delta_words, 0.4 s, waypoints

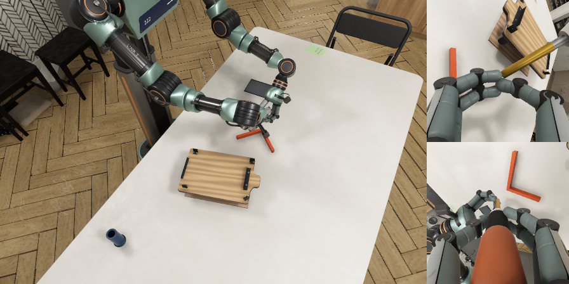R 133 849 665, 28 80 53, -78 51 -36, 19, tips 0 -20 145, 12 15 146, -12 16 146. L 162 945 730, -41 64 -65, -77 -63 -13, 0, tips 0 6 129, 12 -3 130, -12 -3 130. Base. Camera 1088, -4 83 56, 100 5 0

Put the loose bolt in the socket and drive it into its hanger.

R up 2 near 1 tipnear 5 ccw 15 tipright 10 close 15t500531484i500474487m500474486 L near 1 tipaway 0 open 1t500498499i500502499m500501499 B500500500
